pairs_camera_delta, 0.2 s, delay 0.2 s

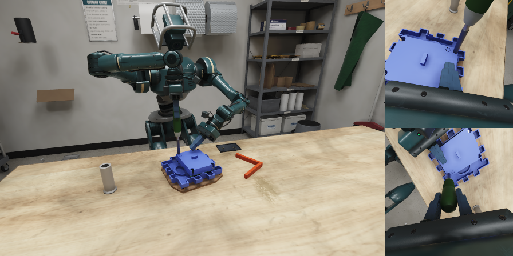R -64 -58 778, 2 94 35, 13 35 -93, 30. L 1 84 849, -69 72 -11, -45 -30 84, 0. Base. Camera 466, -2 -94 -35

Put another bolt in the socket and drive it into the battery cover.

R: position x=+1 y=+8 z=+3 rotation rx=-0.1 ry=+0.0 rz=+0.0 grip=-30 | L: position x=+0 y=+0 z=+0 grip=+1 | base forward=+0 left=+0 turn_left=+0.0
